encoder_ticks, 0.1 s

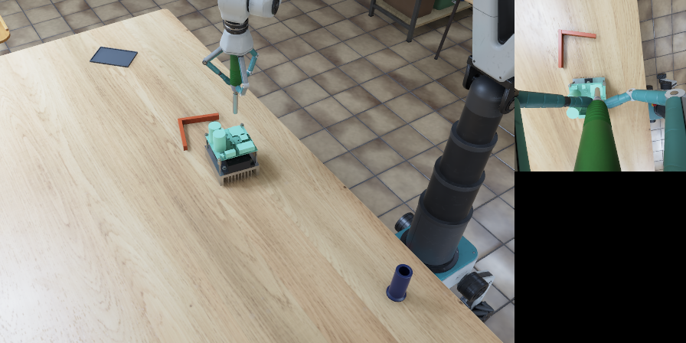R joints 65 73 -76 111 78 -84 -100, 490 -440 219, -1 -3 -100, -73 68 -1, 21, tips 0 -19 165, 12 7 165, -17 6 166. Torso joints 485. Base. Camera 1096 591 1141, -38 -58 -72, -84 54 1
2785,2880,1184,3308,2939,1087,915,21,0,-19,165,12,7,165,-17,6,166,485,0,0,2048

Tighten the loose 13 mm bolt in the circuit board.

2755,2891,1172,3326,2922,1119,919,6,0,-1,155,-6,-5,150,2,-7,152,485,0,0,2048
